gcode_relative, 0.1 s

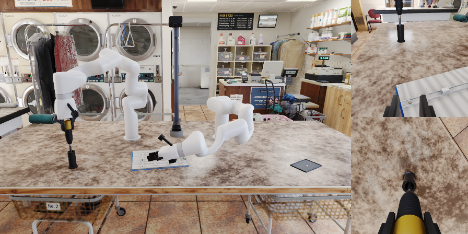R 511 -583 241, 1 0 -100, 77 -64 0, 36. L 540 -130 76, -16 -94 -31, -98 17 -1, 26. Camera 1715 -7 627, -96 0 -27, 0 100 0

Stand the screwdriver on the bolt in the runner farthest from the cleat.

T1 G91 G1 X0.4 Y4.9 Z16.7 A0.0 B0.0 C0.0 S25.9
T2 G91 G1 X-0.1 Y-0.1 Z0.0
